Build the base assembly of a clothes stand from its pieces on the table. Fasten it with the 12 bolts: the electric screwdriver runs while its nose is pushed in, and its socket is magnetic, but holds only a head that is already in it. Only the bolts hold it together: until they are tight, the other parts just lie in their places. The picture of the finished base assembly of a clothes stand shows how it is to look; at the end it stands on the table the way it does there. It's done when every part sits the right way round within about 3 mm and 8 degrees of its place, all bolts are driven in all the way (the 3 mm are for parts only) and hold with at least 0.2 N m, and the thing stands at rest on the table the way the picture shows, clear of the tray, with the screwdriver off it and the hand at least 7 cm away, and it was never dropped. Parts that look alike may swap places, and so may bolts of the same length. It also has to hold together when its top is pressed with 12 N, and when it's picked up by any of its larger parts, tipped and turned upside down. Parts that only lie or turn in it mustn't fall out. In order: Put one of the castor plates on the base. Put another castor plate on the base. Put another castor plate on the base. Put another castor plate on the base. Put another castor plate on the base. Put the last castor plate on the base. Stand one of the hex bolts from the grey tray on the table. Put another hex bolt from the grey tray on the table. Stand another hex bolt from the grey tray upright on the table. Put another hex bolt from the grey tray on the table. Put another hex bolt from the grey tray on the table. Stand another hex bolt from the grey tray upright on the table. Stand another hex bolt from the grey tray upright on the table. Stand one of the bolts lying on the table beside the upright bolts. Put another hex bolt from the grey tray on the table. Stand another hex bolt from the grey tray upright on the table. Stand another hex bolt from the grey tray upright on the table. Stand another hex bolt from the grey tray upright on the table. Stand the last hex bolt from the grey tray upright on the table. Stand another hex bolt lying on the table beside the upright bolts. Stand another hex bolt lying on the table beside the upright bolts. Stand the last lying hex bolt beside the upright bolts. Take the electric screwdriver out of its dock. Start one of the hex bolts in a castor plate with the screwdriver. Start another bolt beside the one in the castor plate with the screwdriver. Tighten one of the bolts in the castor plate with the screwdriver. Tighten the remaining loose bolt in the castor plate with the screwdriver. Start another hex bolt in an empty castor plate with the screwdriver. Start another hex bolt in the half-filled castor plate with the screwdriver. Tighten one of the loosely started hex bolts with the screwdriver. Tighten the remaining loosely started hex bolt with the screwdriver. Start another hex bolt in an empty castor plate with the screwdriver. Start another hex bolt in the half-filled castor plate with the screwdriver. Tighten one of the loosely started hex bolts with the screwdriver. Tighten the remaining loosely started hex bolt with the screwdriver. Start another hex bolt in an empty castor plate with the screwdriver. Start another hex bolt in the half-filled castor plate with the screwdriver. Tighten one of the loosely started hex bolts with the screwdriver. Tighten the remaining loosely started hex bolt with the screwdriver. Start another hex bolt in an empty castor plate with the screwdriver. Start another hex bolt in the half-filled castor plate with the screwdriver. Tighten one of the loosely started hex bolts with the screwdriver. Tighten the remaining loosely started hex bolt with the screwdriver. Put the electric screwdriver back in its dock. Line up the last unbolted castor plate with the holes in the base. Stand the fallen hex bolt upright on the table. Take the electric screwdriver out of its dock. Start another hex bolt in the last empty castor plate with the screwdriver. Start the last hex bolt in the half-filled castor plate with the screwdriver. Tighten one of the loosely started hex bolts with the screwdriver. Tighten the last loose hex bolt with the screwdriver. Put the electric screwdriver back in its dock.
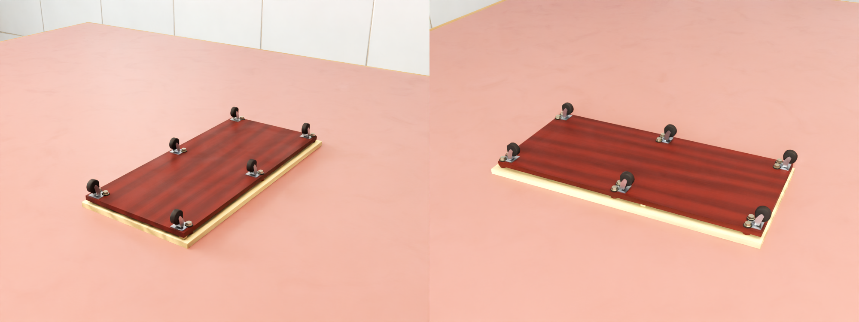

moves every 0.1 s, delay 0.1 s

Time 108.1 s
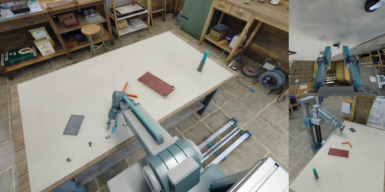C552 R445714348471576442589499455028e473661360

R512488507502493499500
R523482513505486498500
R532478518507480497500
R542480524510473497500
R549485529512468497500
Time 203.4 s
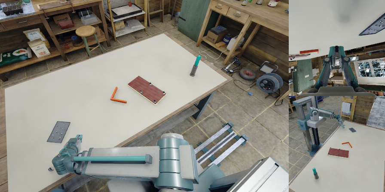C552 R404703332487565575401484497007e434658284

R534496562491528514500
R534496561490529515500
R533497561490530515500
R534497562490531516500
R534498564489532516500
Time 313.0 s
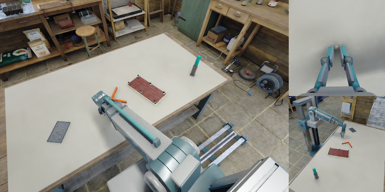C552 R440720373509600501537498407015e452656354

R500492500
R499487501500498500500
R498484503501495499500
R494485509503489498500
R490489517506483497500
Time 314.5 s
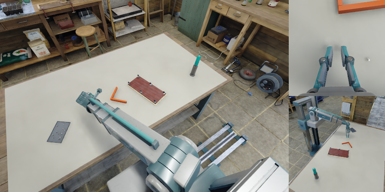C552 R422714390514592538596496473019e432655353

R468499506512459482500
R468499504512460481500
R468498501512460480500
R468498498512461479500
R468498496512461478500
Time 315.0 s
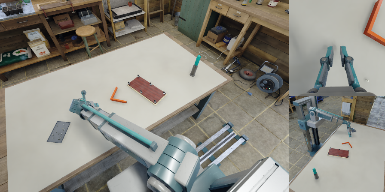C552 R409713392509581558593472525017e424660346

R468498494512462478500
R469499494512462477500
R470499493513463477500
R472499492513463476500
R472499490514464475500
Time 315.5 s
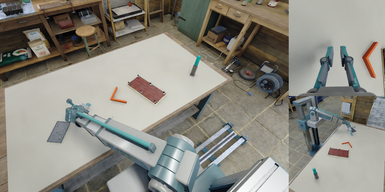C552 R397713391498570572556441559017e418665338

R473500489514464475500
R472500489515465475500
R473500488516465474500
R473500487516466474500
R474501484517466474500
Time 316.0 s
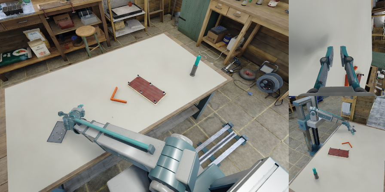C552 R386712387483558579501420559017e416670331

R473501483518466474500
R474500482518467474500
R474499481519467474500
R475499480520468474500
R476499479521468474500
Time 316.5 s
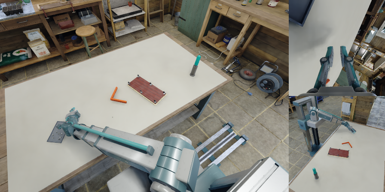C552 R375712381465549580450418528017e416675325

R476499479522469474500
R475499479522469474500
R474500478523469474500
R473500477523469475500
R474500476523470476500
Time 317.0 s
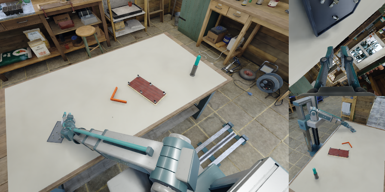C552 R365712372448542575422441479017e416678321

R475500475523472477500
R477500475522474479500
R479500476520476481500
R482501478518479484500
R485503481515483487500
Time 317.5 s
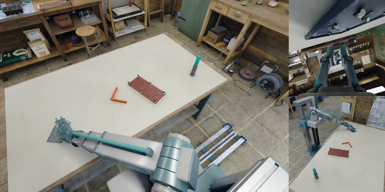C552 R356712363435540565425480437017e414679318

R489508485512487491500
R493513491508491494500
R497513495505494496500
R499509498502497498500
hold
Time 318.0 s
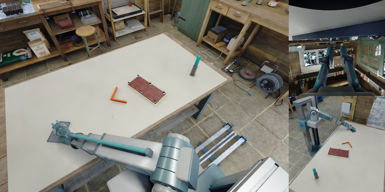C552 R351715358429539559437500423017e413682316

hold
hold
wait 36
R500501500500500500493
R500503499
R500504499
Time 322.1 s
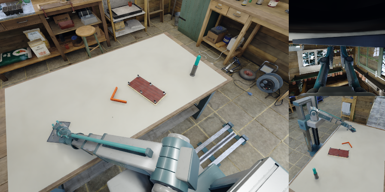C552 R351716357429539558437501422017e413683316

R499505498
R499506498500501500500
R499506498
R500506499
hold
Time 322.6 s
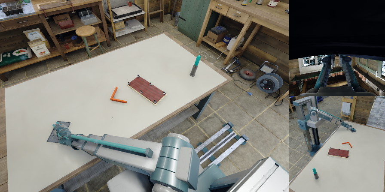C552 R351718357429539558437501422010e412685315

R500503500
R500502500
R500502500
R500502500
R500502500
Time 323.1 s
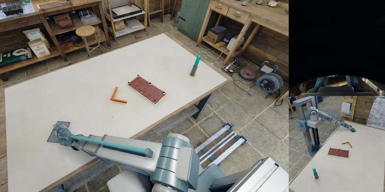C552 R351720357429539559437501423010e412686315

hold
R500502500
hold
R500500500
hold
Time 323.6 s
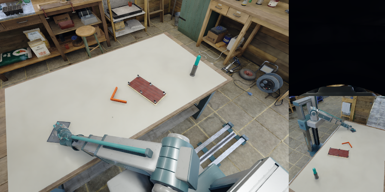C552 R351720357429539559437501423010e412686315

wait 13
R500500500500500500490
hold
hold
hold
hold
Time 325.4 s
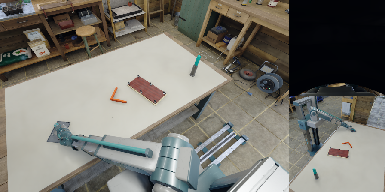C552 R351720357429539559437501423000e412686315

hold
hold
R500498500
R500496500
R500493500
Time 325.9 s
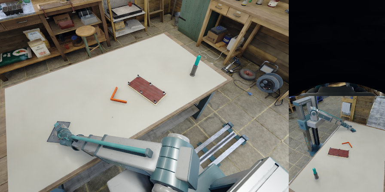C552 R351720357429539559437501423000e412686315

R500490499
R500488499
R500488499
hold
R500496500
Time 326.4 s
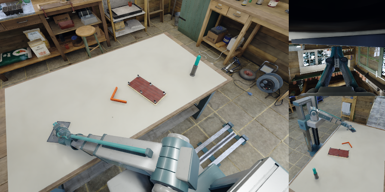C552 R351716356429539559437501423000e412683315

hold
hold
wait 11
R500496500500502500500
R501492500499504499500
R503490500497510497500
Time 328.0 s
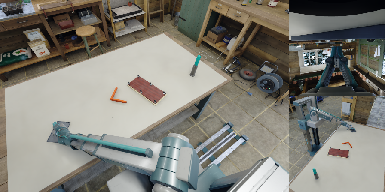C552 R351715356430539559436501423000e412682315

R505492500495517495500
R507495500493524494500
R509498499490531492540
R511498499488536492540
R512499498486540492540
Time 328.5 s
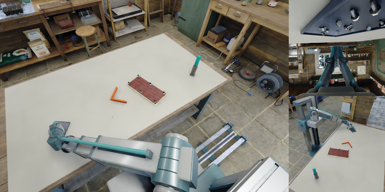C552 R354712357451549572417500444000e406676310

R513499498485542494540
R512499497485544495540
R512498498485545497530
R511497497485545499500
R511497496486545501500
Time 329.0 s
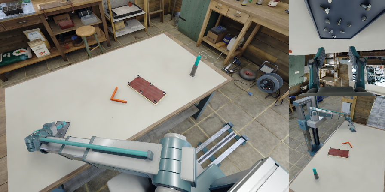C552 R359711356498566575400500497061e385668307

R510497496487545502500
R510498497488546504500
R509498497489546505500
R509498498491546506500
R508497497492546506500
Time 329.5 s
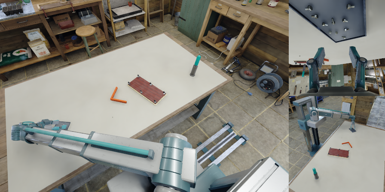C552 R363711354534578552416500555060e368661316

R508498497494546506500
R508498497495546506500
R508498497496546506500
R508498497497546506500
R507498497498546505500
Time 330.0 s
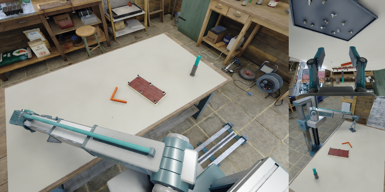C552 R366710353549585519464500593060e361657331

R507499496499546504500
R507499496500547504500
R507499496500547503500
R507499496500547502500
R506498496500546501500
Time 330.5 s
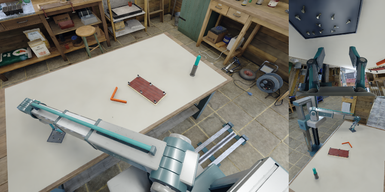C552 R369709351546588488526500596060e364655346

R506498497500546500500
R506497497499546499500
R506497497499547499500
R506498497498547499500
R505498497497547499500
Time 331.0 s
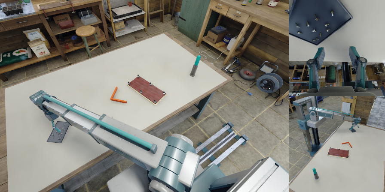C552 R371709350530588463578499562060e374654357

R506498498496546499500
R505497498495546499500
R506497498495546499500
R506497497494546500500
R506498498494546500500
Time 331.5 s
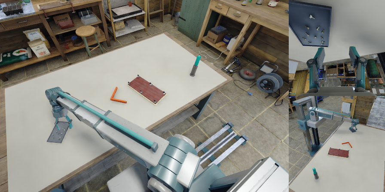C552 R373708348503585448600499505060e390654364

R505497498494546501500
R505497499494546502500
R506497499494546503500
R506498499494546504500
R507498499494546505500
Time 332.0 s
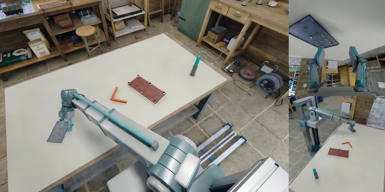C552 R375707348469581451584499445060e410655361

R507497499495546506500
R508496500496544507500
R508496500497541506500
R508496501498537506500
R507498501499532505500
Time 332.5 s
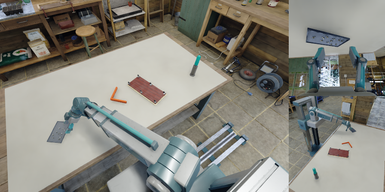C552 R378706348439575474538499408060e430656348

R506498501499527505500
R506498501500522504500
R504498501500516503500
R503499500
hold
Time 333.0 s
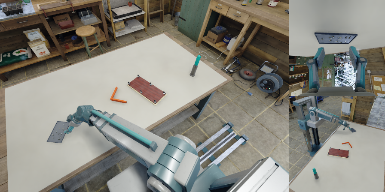C552 R380705348430571496506500400060e439657337

hold
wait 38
R499501500500498499500
R498501500500492499500
R497502500500485498500
R495502499501477497500
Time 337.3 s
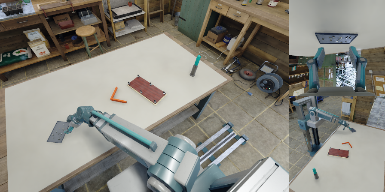C552 R380705348430572495506500400060e439657336

R495502499501470495500
R494502499502464494500
R494502500502459494460
R494503499503456494460
R494503498504454494460
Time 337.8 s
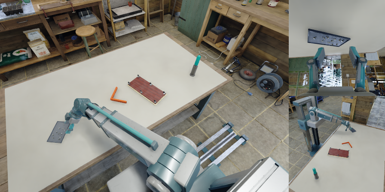C552 R378706347441576471544500410060e430656349

R495503499505454495464
R495503499505454495500
R495503500505454496500
R495503500505453497500
R495502501506453498500
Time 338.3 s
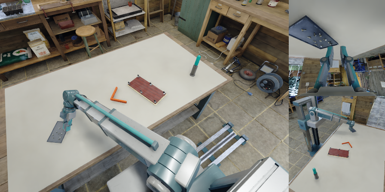C552 R376707347473581449588500453017e411655361

R496502501506453499500
R496502500505454499500
R496502501505454500500
R495502501504453500500
R495502501504453501500
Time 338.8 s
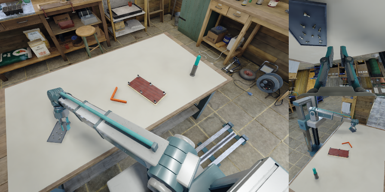C552 R374708347508585449599499515017e391655363

R495502501503453501500
R496503502502453501500
R496502502501453501500
R496502503501453500500
R495502502500453500500
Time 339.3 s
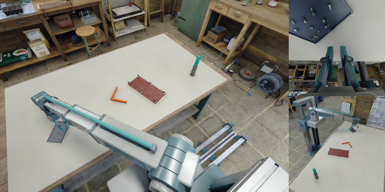C552 R373709348535587466571500571017e375655355

R494502503500453499500
R494503503499453498500
R494502503500453497500
R494502503500454496500
R494501502501454495500
